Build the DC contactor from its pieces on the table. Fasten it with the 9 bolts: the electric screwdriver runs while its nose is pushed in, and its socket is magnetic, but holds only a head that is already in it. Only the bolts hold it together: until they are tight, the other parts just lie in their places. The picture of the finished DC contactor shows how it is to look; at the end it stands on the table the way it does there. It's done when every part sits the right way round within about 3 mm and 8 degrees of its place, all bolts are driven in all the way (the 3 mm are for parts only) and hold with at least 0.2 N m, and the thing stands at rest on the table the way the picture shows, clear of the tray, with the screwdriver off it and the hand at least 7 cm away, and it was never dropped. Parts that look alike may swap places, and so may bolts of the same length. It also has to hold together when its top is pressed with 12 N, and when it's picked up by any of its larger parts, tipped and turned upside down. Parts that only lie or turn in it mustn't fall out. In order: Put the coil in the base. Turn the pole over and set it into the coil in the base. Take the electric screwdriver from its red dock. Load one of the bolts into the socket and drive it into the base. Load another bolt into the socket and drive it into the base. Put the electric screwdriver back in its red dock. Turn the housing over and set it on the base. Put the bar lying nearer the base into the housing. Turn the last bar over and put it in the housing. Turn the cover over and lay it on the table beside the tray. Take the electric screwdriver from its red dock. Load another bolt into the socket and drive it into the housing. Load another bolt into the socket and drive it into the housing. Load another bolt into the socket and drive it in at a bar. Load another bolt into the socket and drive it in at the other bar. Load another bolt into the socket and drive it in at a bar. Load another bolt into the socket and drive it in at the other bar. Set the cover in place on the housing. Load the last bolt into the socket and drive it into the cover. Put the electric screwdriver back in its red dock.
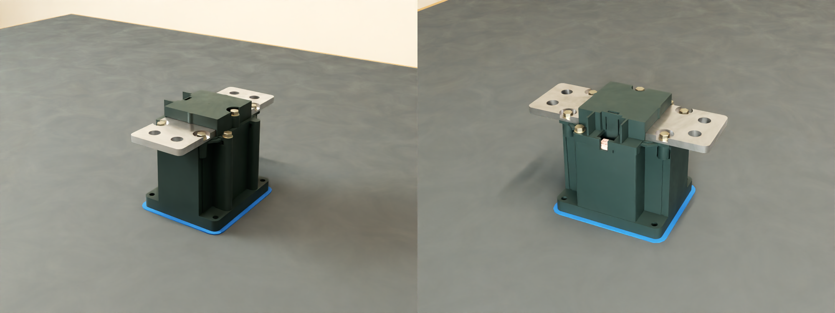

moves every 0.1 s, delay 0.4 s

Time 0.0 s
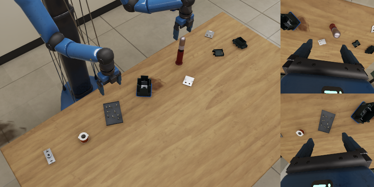C554 R461783460501600500577500563094e394741501 L558773547500600499578501563094e487738573

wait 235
L499499500499500499500
L496497500498499496500
L491497501497498492500
L483500500494497488500
L475506500492496487500
L470517502493496489500
L468527503494495493500
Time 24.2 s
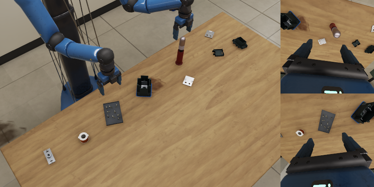C554 R461783460501600500577500563094e394741501 L558773547502600498577499563094e485739574

L469533502495495497500
L472536501496496500500
L474538501497496502500
L477538502499497504500
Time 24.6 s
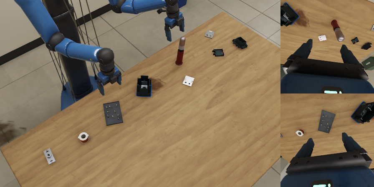C554 R461783460501600500577500563094e394741501 L548776547520597489573492568094e466746581

L481537501500498505500
L485532501500498505500
L490523501501499504500
L496512501
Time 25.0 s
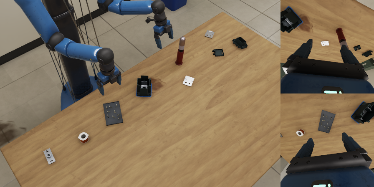C554 R461783460501600500577500563094e394741501 L535792547523596484568496573094e449747587

L499504500500500501500
L499501500
hold
hold
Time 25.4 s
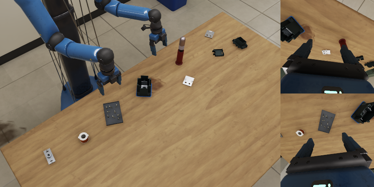C554 R461783460501600500577500563094e394741501 L528806548516598486566500575094e445747589

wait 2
R500501500 L500501500
R500506500e500507500 L500506500e500507500
R500514500e500515500 L500514500e500515500
R500520500e500522500 L500520500e500522500
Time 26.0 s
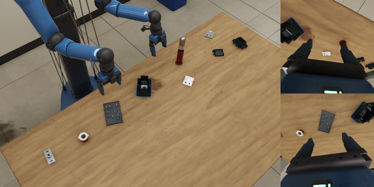C554 R461783460501600500577500563094e394741501 L528807548515598486566501575094e446747589

R500525500e500526500 L500525500e500526500
R500529500e500531500 L500529500e500530500
R500529500e500534500 L500529500e500534500
R499528500e501536499 L500528500e500536500
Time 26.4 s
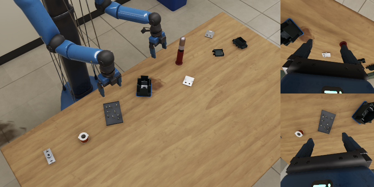C554 R461788460501600500577500563094e394744501 L528812548515598486566501575094e446750589

R500525500e502536499 L500525500e499537500
R500520500e502534499 L500520500e499535500
R500514500e502528499 L500514501e499529500
R500507500e502519499 L500506501e499520500
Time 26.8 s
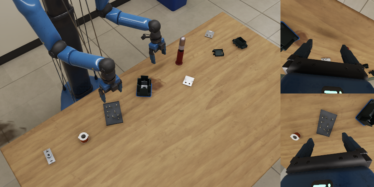C554 R461801460501600500577500563094e394755502 L528825548515598486566501575094e446760589

hold
hold
hold
hold
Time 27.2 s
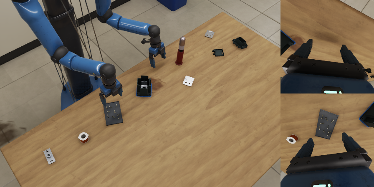C554 R461809460501600500577500563094e394765502 L528833548515598486566501575094e446770589

hold
R500500500
hold
hold
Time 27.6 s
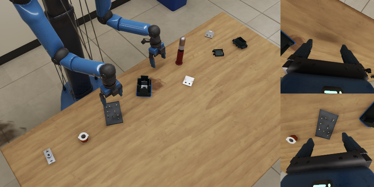C554 R461809460501600500577500563094e394767501 L528833548515598486566501575094e445773589

hold
R499500500
R496501496
R492502491499501499500
R486504482498502498500
R480506475498503497500
R476507470498504497500
R474507466497504497500
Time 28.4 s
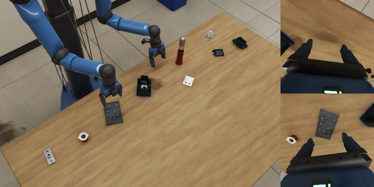C554 R460809459501600500577500563094e394767501 L528833548515598486566501575094e445773589

R473508465497504498500
R473508465497504499500
R472507465497504499500
R472507466497504499500
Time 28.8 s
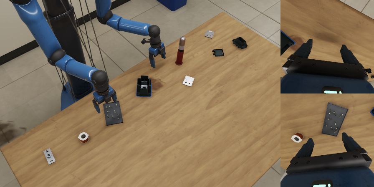C554 R452811449505600497580498560094e389768500 L528833548515598486566501575094e446773589

R472508466497504499500
R472509466497503500500
R475509469498503500500
R480508473498503500500
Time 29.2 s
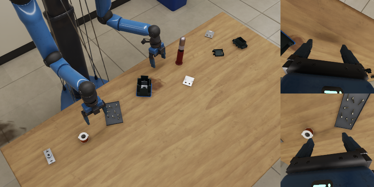C554 R440815433507599493584498555094e384769498 L528833548515598486566501575094e445773589

R486505481
R492502489 L500500500
R497501496
R499500499
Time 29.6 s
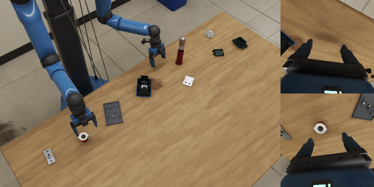C554 R427819418508599489586499550094e382768493 L528833548515598486566501575094e445773589

hold
hold
hold
hold
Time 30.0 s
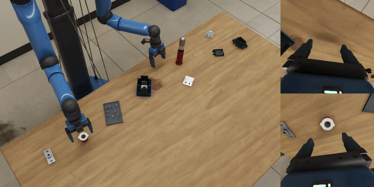C554 R423821413507599488587500549094e382767490 L528833548515598486566501575094e445773589

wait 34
R500500500500501500481
R500503501501502500500
R500506503502504501475
R499512507504508502500
R498517511506511502500
R497519512506513502500
R497517510506512502500
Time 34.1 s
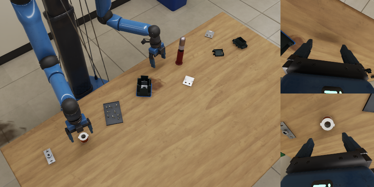C554 R423821413507599488588500548094e382767490 L528833548515598486566501575094e446773589

R497512507504508502500
R498507505502505501500
hold
R500500501501500500500
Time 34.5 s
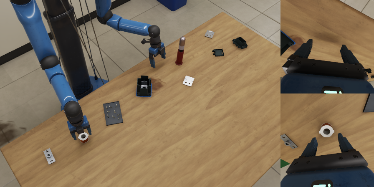C554 R423828417503600495594499533069e383767490 L528833548515598486566501575094e446773589

hold
hold
hold
hold
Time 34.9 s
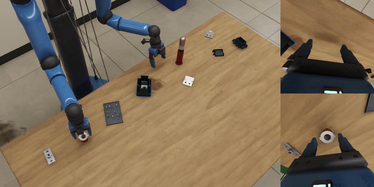C554 R422832419501600499597500525069e383767489 L528833548515598486566501575094e446773589

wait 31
R500501500
R499504500
R499506500
R500507500
R500506500
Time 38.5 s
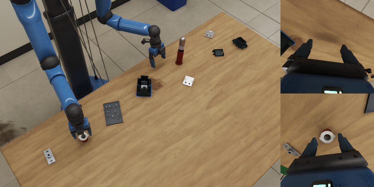C554 R422832419501600500597499525069e383766489 L528833548515598486566501575094e446773589

R500504500
R500503500
hold
R500500500
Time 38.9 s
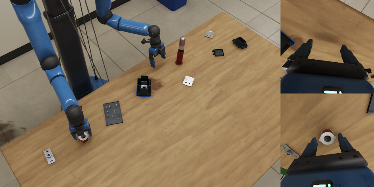C554 R422835419501600500597499525069e383766488 L528833548515598486566501575094e446773589

R500500500500500500460
R500500500500500500460
R500499500500500500460
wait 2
R500500500500500500460
R500500500500500500490
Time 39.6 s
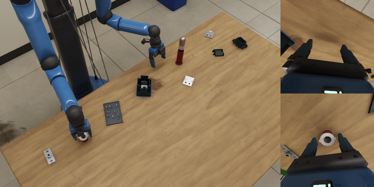C554 R422836419501600500597499525069e383766488 L528833548515598486566501575094e446773589

R500500500500500500490
R500500500500500500490
hold
hold
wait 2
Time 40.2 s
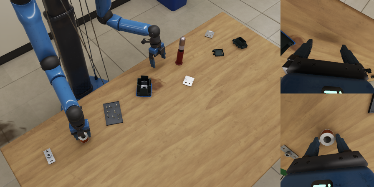C554 R422836419501600500597499525055e383766488 L528833548515598486566501575094e446773589

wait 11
R500498500
R500495500
R500487500
R501480501499500500500
R505474505498498499500
R511471511497495498500
R520475519496491497500
R528482526495488497500
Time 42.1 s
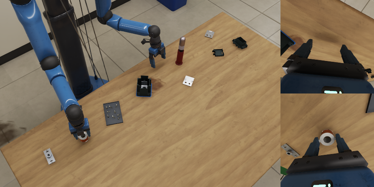C554 R422832419501600500597499525055e383766489 L528833548515598486566501575094e446773589

R533487530495485497500
R534491532496484497500
R534493533497484497500
R534492533497484498500
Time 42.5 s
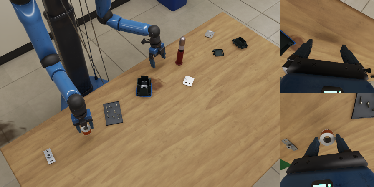C554 R429821425504600494594498535055e382768494 L528833548515598486566501575094e446773589

R535492534498484498500
R535493535498484498500
R534493534499484498500
R534493533499484499500
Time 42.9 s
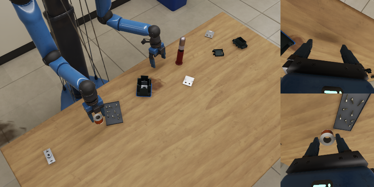C554 R444817440510599490582498557055e382770502 L528833548515598486566501575094e446773589

R535494533499485499500
R535495535499485499500
R535495535499485499500
R534496535500485500500
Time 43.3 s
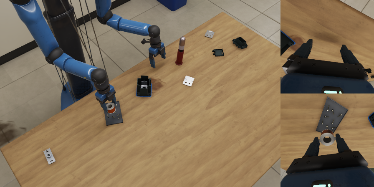C554 R459815455515598490565498576055e385770505 L528833548515598486566501575094e446773589

R533495534500486501500
R532495534500486501500
R533497535500486502500
R533499535501487503500
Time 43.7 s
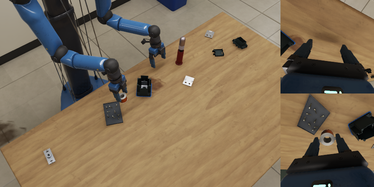C554 R475813470518598492546499589055e392769507 L528833548515598486566501575094e446773589

R531500535501487505500
R529502534501488507500
R524504529501491508500
R518506521502493508500
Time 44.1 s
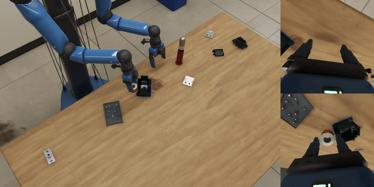C554 R490812486516599496526500597055e403765508 L528833548515598486566501575094e446773589

R511506512501495506500
R504504505500498503500
hold
hold
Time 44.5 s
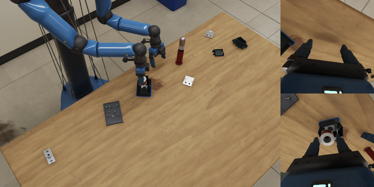C554 R502814500504600499509501600055e419756511 L528833548515598486566501575094e445773589

hold
R500499500
L500500500
hold
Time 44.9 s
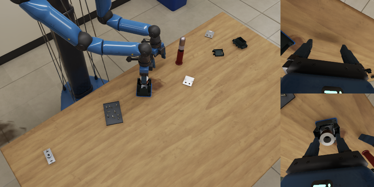C554 R504816502500600500506500600055e425751512 L528833548515598486566501575094e446773589

hold
hold
hold
hold
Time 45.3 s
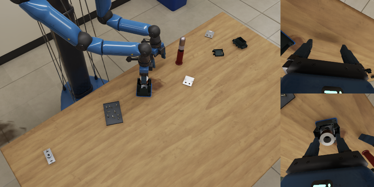C554 R504816502500600500506500600055e425751512 L528833548515598486566501575094e445773589

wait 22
R500499500
R500501500
R500505501
R500509501
R500512501
R500516501
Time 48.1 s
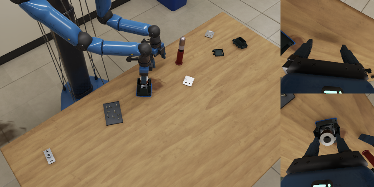C554 R504816502500600500506500600055e425751512 L528833548515598486566501575094e446773589

R500517501
R499516500
R499513500
R500508500
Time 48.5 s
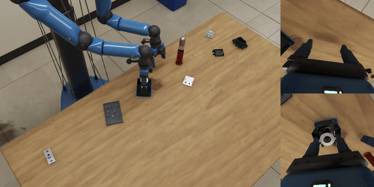C554 R504822502500600500506500600055e426751512 L528833548515598486566501575094e446773589

R500504500
R500501500
hold
hold
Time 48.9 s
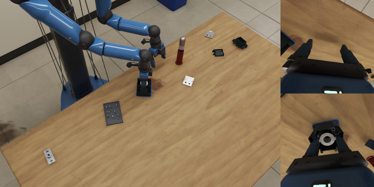C554 R504829502500600500506500600055e428749512 L528833548515598486566501575094e446773589

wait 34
R500499500
R499500500
R499500500
R499501499
R500502499
hold
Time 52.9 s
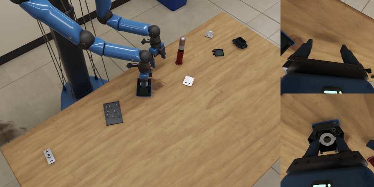C554 R504830502500600500506500600055e428748511 L528833548515598486566501575094e446773589

R500500500
hold
hold
hold
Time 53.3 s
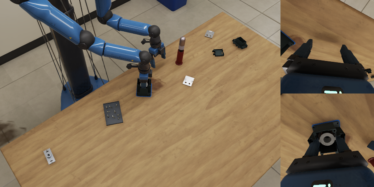C554 R504831502500600500506500600055e429748511 L528833548515598486566501575094e446773589

hold
hold
hold
R500500500500500500514
R500500500500500500504
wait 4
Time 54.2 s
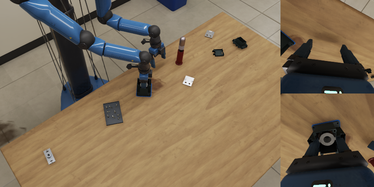C554 R504831502500600500506500600055e429748511 L528833548515598486566501575094e446773589

hold
hold
hold
hold
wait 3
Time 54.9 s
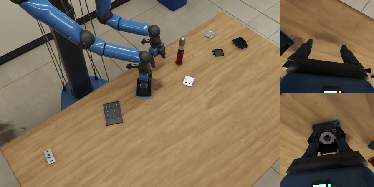C554 R504831502500600500506500600059e429748511 L528833548515598486566501575094e446773589

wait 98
R500499500
R500497501
R499494501
R500488501
R500481499500500499496
R498474498500501498500
R493474494500504496493
R487480485499508492500
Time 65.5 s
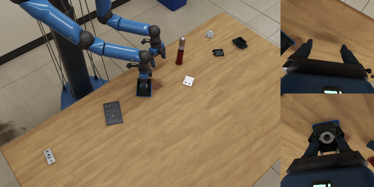C554 R504829502500600500506500600059e428749511 L528833548515598486566501575094e446773589

R478487477499512490500
R470493472500515490500
R465498469500517492496
R464500468500519494500
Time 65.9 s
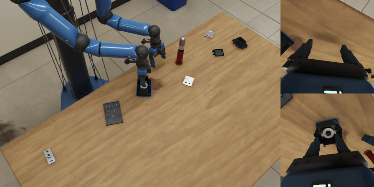C554 R502819500506600499511500599052e422754512 L528833548515598486566501575094e446773589

R464501468500519495500
R464501468501519496500
R464501468501520497500
R465502469501520498500
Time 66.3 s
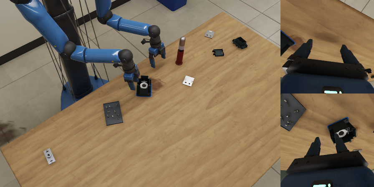C554 R488816487519598496534498594048e403765510 L528833548515598486566501575094e446773589

R466502469501520499496
R466501469501521499500
R465501469502521499495
R464502469502521499505
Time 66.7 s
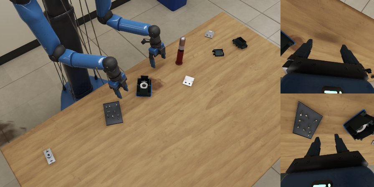C554 R472816473523597491560493580048e388770510 L528833548515598486566501575094e446773589

R464502469501522499508
R463503470501522499500
R463503469502522499507
R464504468502523499500
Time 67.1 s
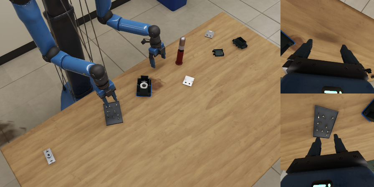C554 R457817459521597487582490556043e379772510 L528833548515598486566501575094e446773589

R465504467502523499500
R465503468502522500500
R464502468502522500497
R465502469502522500500
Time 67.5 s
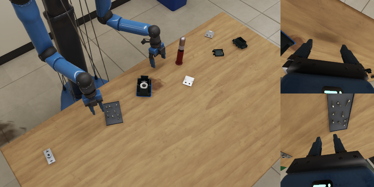C554 R440818445518597483596486524040e374772511 L528833548515598486566501575094e446773589

R465502470502522500500
R465502469502522499500
R465503469502522499500
R464504468503521500500
